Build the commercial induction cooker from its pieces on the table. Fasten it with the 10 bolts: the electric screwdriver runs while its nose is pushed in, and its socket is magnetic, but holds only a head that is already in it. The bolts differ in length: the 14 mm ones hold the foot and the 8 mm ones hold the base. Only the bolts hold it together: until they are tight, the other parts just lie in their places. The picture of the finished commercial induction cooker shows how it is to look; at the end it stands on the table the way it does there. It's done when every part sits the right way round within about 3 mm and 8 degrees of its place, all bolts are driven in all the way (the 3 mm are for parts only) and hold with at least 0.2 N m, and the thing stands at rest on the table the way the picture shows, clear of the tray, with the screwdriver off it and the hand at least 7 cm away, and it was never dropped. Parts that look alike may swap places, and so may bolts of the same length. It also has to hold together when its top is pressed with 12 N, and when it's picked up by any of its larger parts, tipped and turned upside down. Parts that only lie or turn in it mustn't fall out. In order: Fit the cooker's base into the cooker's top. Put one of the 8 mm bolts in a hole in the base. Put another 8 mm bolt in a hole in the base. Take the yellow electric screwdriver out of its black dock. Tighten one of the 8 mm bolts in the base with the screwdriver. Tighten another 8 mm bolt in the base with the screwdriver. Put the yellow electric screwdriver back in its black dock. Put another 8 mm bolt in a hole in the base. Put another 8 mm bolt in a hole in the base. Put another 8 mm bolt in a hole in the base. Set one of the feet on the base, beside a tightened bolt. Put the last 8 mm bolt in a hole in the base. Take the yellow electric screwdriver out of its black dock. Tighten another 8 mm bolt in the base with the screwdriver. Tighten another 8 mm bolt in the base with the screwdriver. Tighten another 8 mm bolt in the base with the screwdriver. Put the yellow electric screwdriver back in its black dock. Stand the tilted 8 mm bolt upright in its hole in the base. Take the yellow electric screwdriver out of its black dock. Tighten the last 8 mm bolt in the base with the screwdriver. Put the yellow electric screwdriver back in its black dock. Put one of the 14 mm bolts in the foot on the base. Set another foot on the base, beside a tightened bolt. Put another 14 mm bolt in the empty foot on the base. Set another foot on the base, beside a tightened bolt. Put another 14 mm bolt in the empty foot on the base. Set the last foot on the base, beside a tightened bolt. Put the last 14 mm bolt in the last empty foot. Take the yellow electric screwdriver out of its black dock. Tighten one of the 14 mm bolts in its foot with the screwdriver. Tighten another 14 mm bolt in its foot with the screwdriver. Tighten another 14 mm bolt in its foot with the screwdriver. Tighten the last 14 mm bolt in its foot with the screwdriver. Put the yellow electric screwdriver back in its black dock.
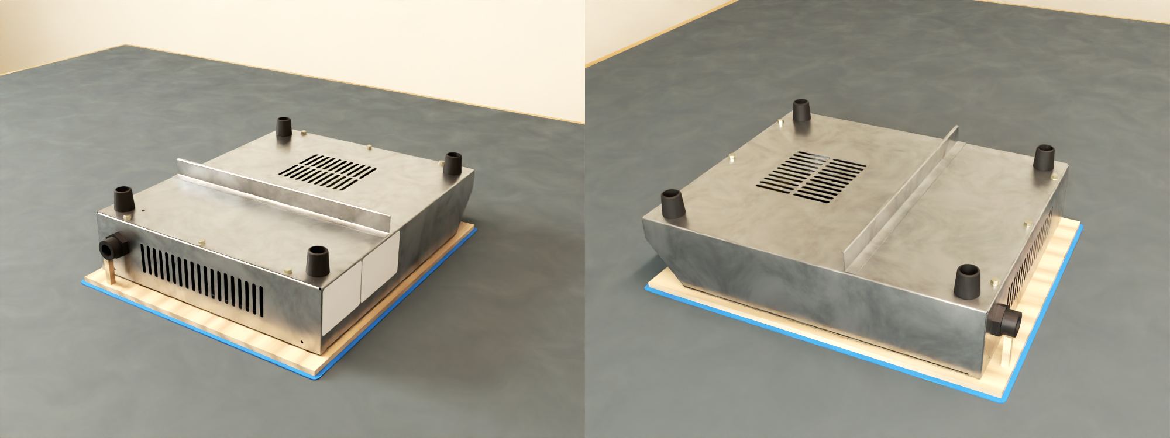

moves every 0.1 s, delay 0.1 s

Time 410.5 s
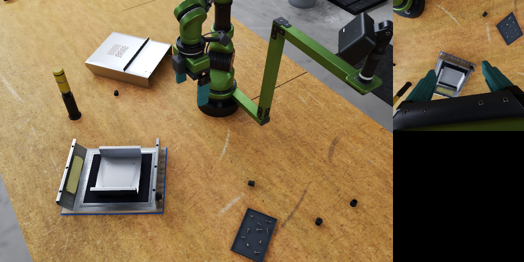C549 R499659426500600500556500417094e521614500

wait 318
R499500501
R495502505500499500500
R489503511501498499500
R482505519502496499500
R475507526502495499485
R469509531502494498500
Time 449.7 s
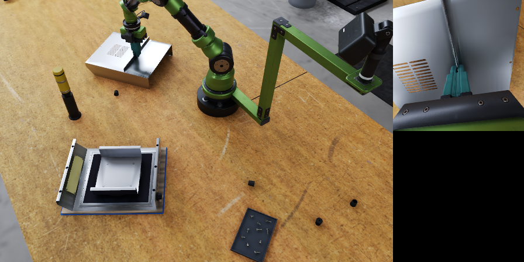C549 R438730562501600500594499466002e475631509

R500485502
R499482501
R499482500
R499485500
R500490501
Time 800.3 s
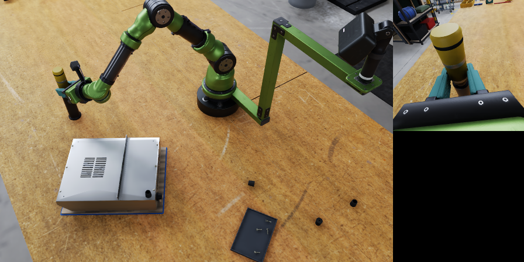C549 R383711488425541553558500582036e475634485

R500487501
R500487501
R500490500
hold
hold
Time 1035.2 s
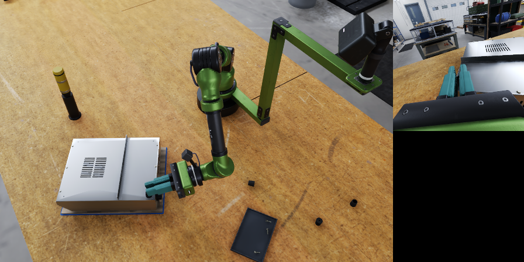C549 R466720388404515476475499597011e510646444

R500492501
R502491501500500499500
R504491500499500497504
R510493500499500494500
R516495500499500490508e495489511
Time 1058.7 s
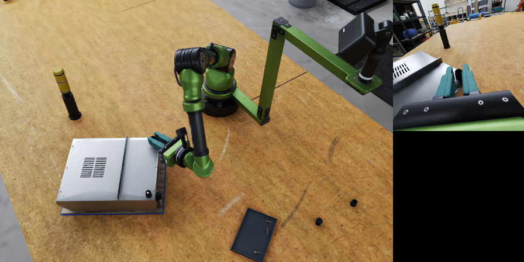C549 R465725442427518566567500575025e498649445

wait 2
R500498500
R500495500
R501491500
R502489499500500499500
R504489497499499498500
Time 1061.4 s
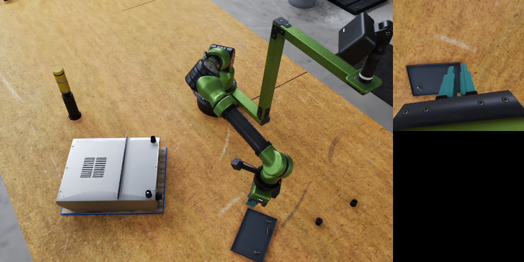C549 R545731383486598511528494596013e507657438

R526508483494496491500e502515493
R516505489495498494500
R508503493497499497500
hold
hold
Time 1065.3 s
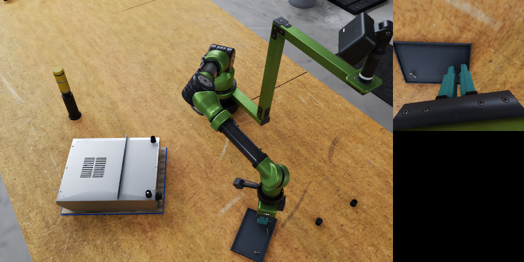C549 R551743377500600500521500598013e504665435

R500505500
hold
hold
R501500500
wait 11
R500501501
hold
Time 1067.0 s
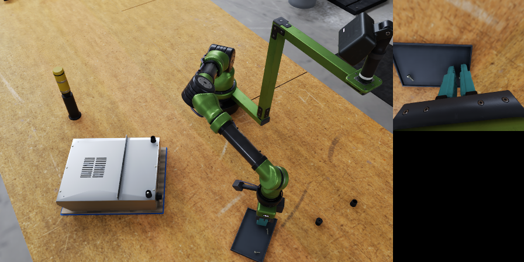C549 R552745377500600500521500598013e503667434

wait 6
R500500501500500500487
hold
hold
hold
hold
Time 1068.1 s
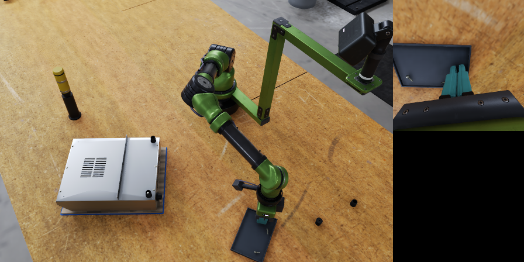C549 R552745377500600500521500598005e503667434

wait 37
R500499500
R500497500
R500494500
R499491500e497498501
R497490501
R495491504501500502500
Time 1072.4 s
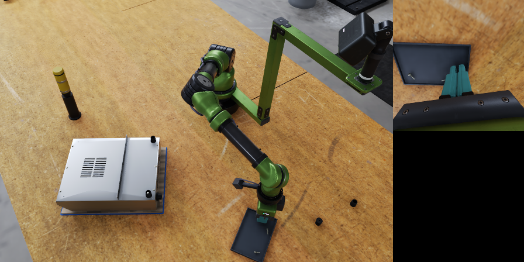C549 R551742377500600500521500598005e503666435

R491490507501500504500
R486491511502500506500
R478490514503501509500
R470489519504501512500
R463487524505501515500
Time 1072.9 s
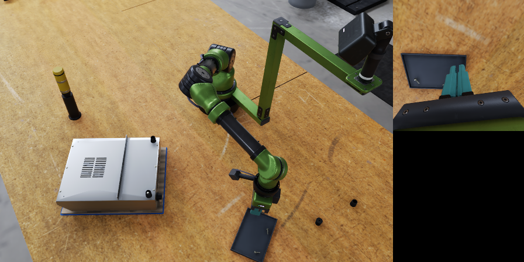C549 R543736383489599503522499598005e501657439

R458487528505501517500e497477514
R456486530506501519500
R454485531506501520500
R454484532506501520500e503478516
R454484533507501521500
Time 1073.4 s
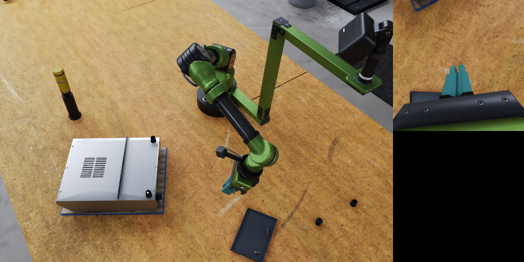C549 R522730396460591511524498597005e501646446

R454484533507501521500
R456485533507501521500e506484513
R456487533507501521500
R457488533506501521500
R458487534506501521500
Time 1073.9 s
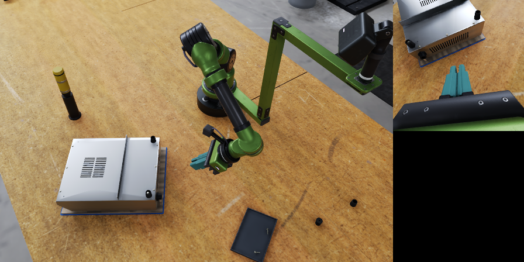C549 R498722414430568522527497596005e503637454

R458488535507501521500e503494506
R459489535507501521500
R461490533506500520500
R465491528505500518500
R470494524504501515500
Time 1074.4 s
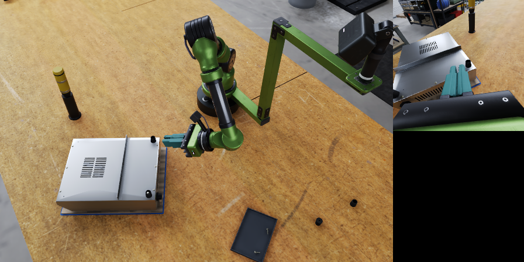C549 R475715432410534528529497596005e505633457

R478499519503500510500e494506495
R487503512502500506500
R493505507502500504500
R498506503501500502500
R500504501
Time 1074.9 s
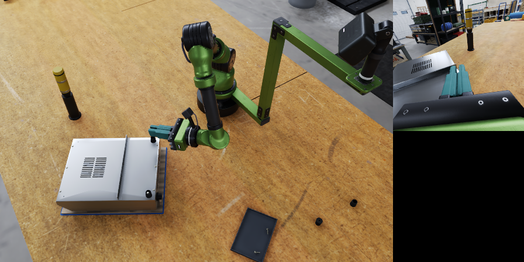C549 R464715441406516530530497595005e503636455

R500502500
hold
hold
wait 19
R500501500
R500503500
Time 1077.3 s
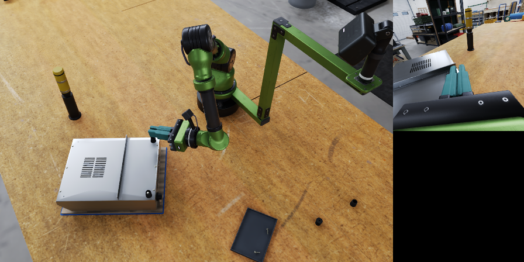C549 R464716441406516530530497595005e503637454

R500505500
R500506500
R500505500
R500505500
R501504500
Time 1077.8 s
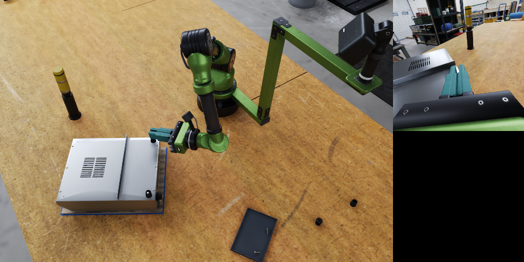C549 R464719441406515530530497595005e503639452

hold
R500500500
R499501500
hold
R500501500
R500501500
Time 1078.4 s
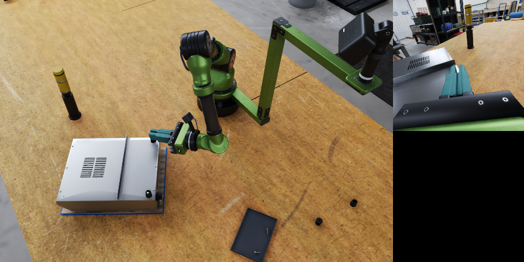C549 R464720441406516530530497595005e502640451

R500502500
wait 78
R500500500500500500515
R500500500500500500506
hold
hold
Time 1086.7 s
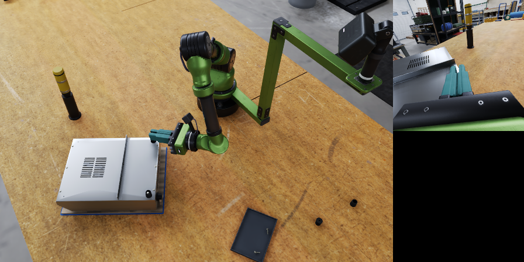C549 R464721441406516530530497595005e502640451

hold
hold
R500499500
R500497500
R500495500
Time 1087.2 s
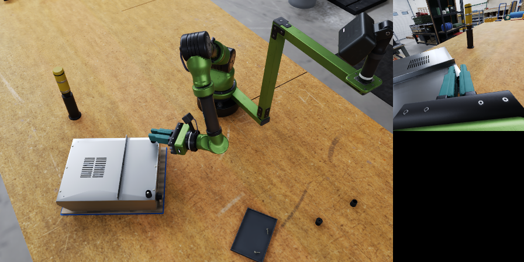C549 R464720441406516530530497595011e502640451

R500492500
R502490499500500499500
R504490496499500498500
R507490492499500495500
R512491487498500492500
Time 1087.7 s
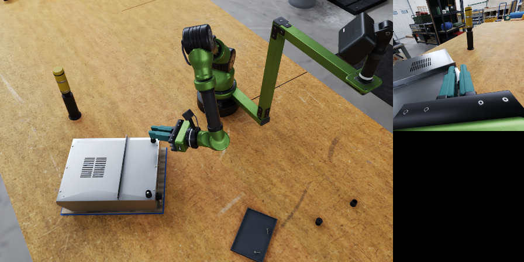C549 R465716441406517530530497595011e504636454

R519494481497499488503e501489513
R526496476497499484500
R532497471496499481507
R537498467496499479500
R540499466496498478511e498499502
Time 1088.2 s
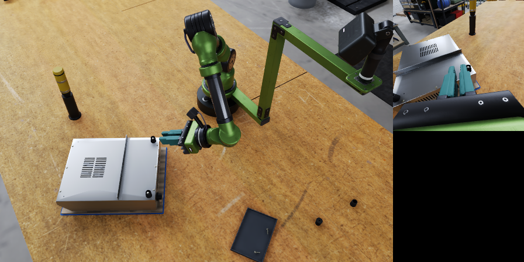C549 R477713430413542527528495596011e505631461

R543500467497498478500
R545501468497498478505
R547503469497498478500
R548506470498498478503e495512487
R549507471498498478500
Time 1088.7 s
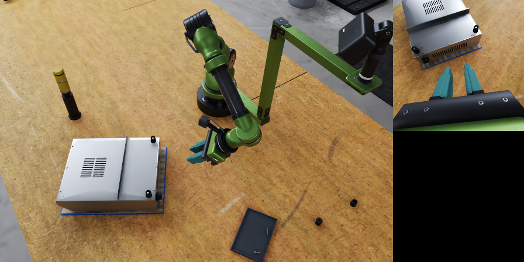C549 R504713410440577521521489597030e504633457

R549508472497498478500
R549509472497498478500
R549510473498498479500e497521480
R551510475498498479500
R552511477497498479500
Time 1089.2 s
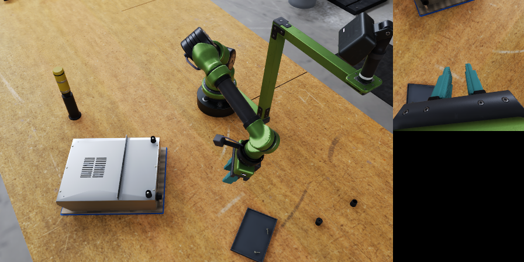C549 R528717397471594517512486598030e504641450

R553512479496498480500
R554514480496498480500e501527481
R553517479496498480500
R552518480496498480500
R552517482496498481500
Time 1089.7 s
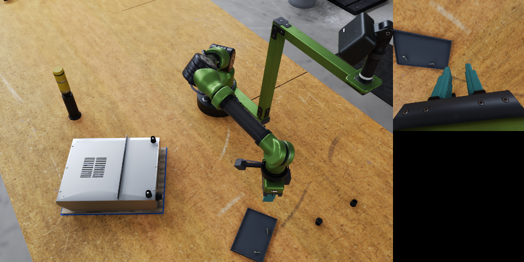C549 R557723385507599511503489599030e505654440

R551517484495498482500
R550518485495499482500e505533486
R545518487496499484500
R537516490496499487500
R528515494497500490500
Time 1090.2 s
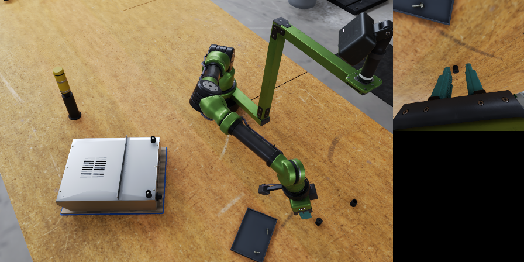C549 R583732377539592505497496600030e509670432

R517516497498500493500
R508515498
R503511499499500499500
R501507500
hold
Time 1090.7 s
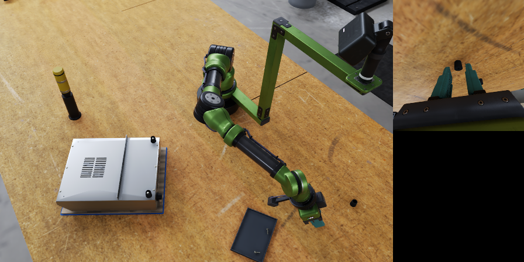C549 R592739375549587502496500600030e511678430

hold
hold
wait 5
R500502500
R501504500
R501506500
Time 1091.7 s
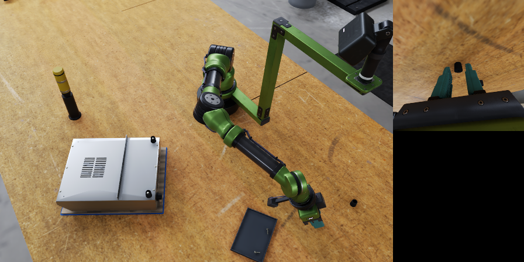C549 R592740375549587502496500600030e511679430

R501507500
R501506500
R500504500
R500502499
hold
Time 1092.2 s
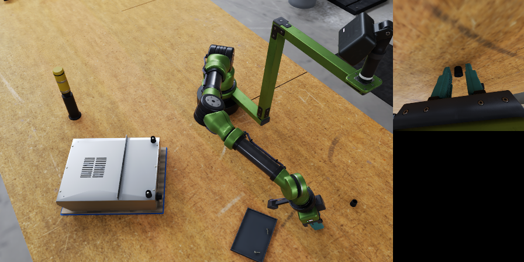C549 R593743375549587502496500600030e511680429

R500501500
hold
R500500500500500500470
hold
hold
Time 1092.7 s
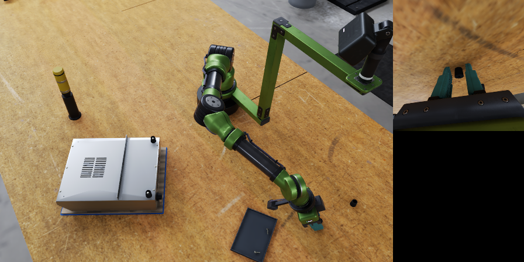C549 R592744375549587502496500600030e511680429

hold
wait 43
R500499500
R500498500
R499496500
R498495500
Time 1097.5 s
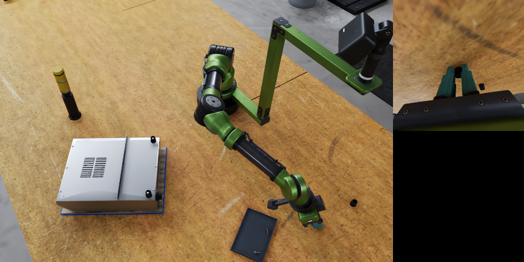C549 R593743375549587502496500600017e511680429

R496495500500500502500
R491495499500500505500
R483495499499500509500
R474495499499499513500e501484503
R463494500499499519500
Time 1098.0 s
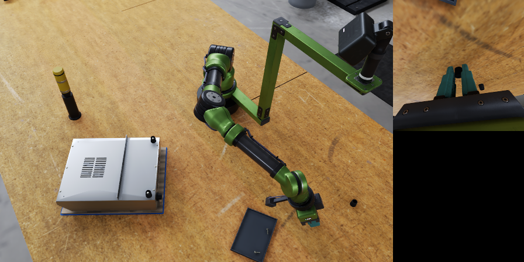C549 R588740374543590501496501600017e511676430

R454494499499499523500
R448494498499499526500
R444495497499500528500
R441496497498500529500e511483506
R439498497499499529500
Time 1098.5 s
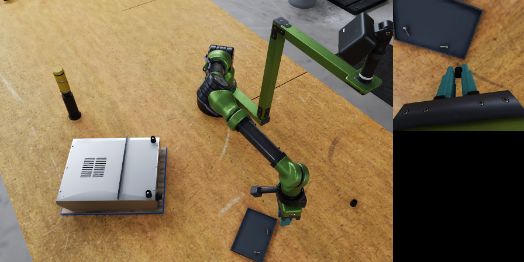C549 R563737373502600499495501600017e515663434

R439500497499499529500
R440502496499499530500
R442504496499499530500
R444504496499499529500
R446506497499499527500e509511495
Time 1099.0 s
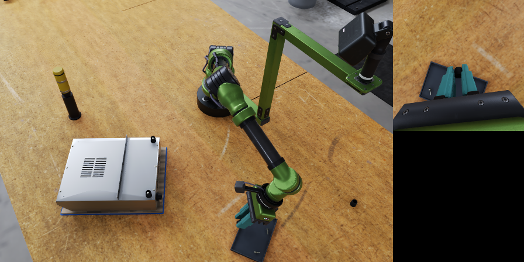C549 R528738371445584495493501600017e523659435

R452507497499500525500
R462508498499500521500
R473507499499499515500
R483507500499499509500
R491505500500500505500
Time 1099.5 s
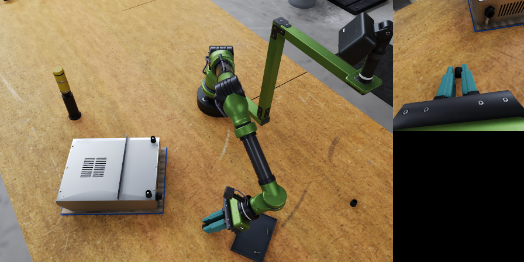C549 R508741370420559494492500600017e525665432

R497504500
R499503500
hold
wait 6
R500501500500500500514
R500501500500500500508
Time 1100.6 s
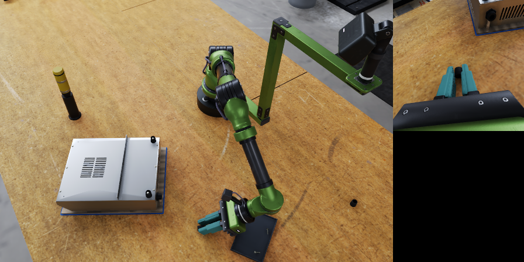C549 R505742369417555494492500600017e526667432

hold
hold
hold
hold
R500500500500500499500
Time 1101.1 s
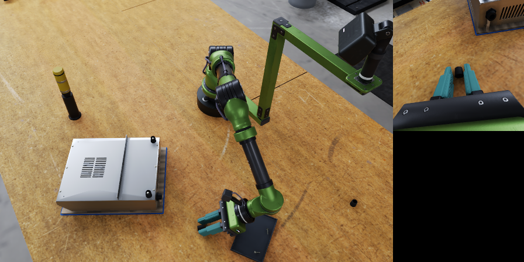C549 R505743370417555494492500600025e526667432

R500500500500500496500
R499500500500500493500
R499499500501499489500
R499499500501499485500
R500499500501500483500
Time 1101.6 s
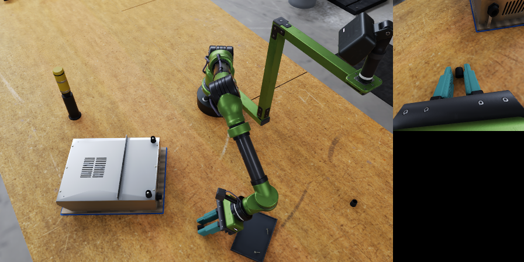C549 R505742369427568494491500600025e519662433

R500500500502500482500e471492507
R500500500502500482500
R499500500501500482500
R500500500501500482500
R499500500501500481500
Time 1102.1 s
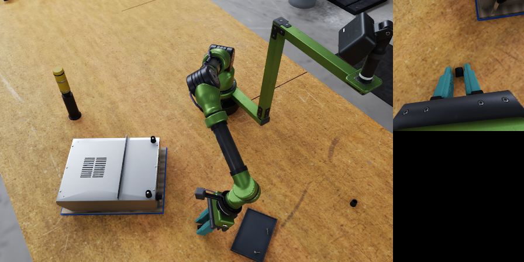C549 R505742370451587496491500600025e507659436

R499500499501500481500
R499501499502500482500
R500501500502500482500
R499501501501500482500
R499500500501500482500
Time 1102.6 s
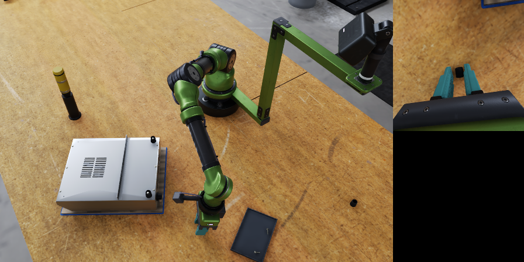C549 R504743369486599499491500600025e491661441

R500501500501500482500e477515506
R500501500501500481500
R499501500502500481500
R499502500502500482500
R499502500501500483500
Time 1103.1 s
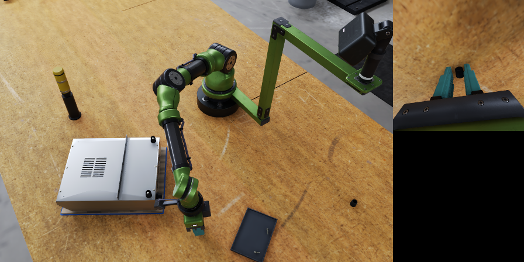C549 R504743369521598502491500600025e481670443

R500502500501500484500
R500501500501500486500
R500501500501500490500
R500501500500500495500
R500500500500500498500
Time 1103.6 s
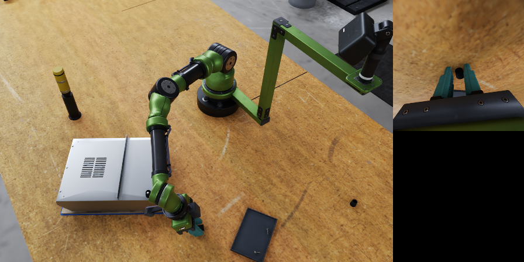C549 R504744369542591504491500600025e478677444

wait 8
R500500500500500500475
hold
hold
hold
hold
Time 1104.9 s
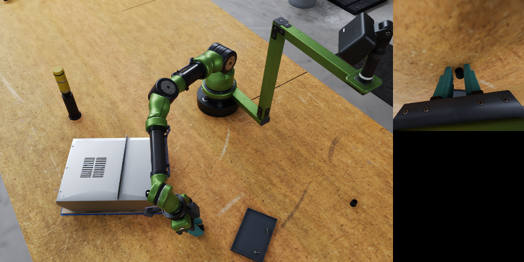C549 R504744369542591504491500600025e478677444

hold
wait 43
R500499500
R500497500
R500495500
R500493500
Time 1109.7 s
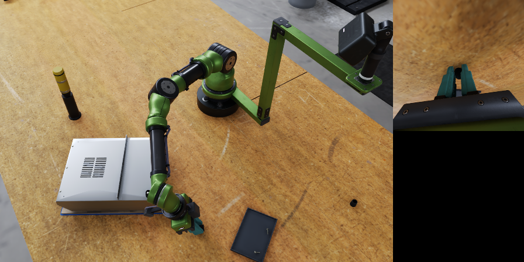C549 R504743369542591504491500600016e478677444

R499491500500501501500
R496489500500501502500
R489489500501501505500
R481489500501501508500
R473486501501502512500
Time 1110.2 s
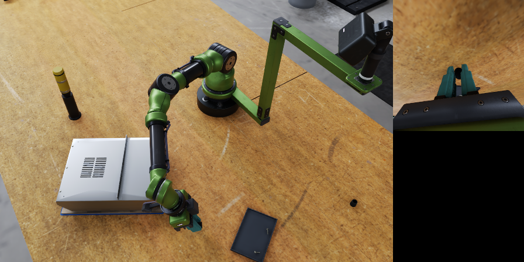C549 R502738369539592504493499600016e478673444

R465483502502503517500
R457480503503503520500
R451479504503504522500
R447479505503504524500
R445480505503504525500e509491498
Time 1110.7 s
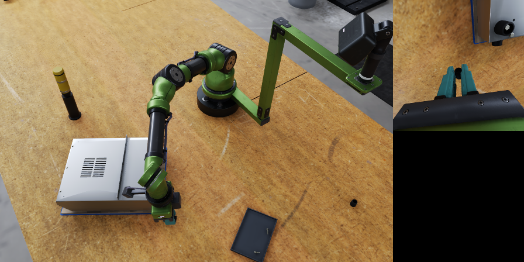C549 R481729371508600506499494600016e483664445

R444482506503504526500
R445485508503505526500
R445487510503505526500
R445489511504504526500
R444493511504504527500
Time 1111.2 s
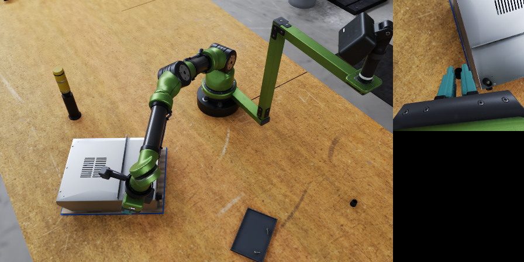C549 R451720374462592512511492599016e487661444

R443496512504505527500
R444499513504504526500
R446501515504504525500e493518497
R450504517504504524500
R455506517504504522500
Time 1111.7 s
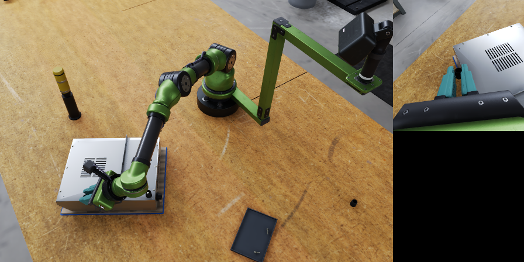C549 R421717381425562522523493597016e487667441

R465507514503503518500
R475508510502502514500
R484510507502501509500
R491511504501501505500
R497509501
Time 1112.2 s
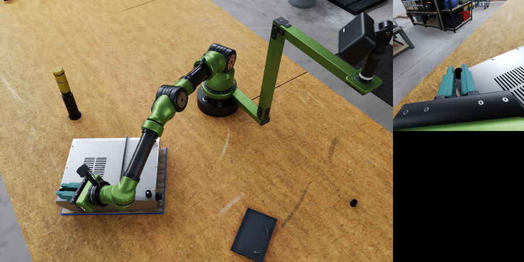C549 R403721388411536529530496595016e484678439

R500507500
hold
R500502500
hold
hold
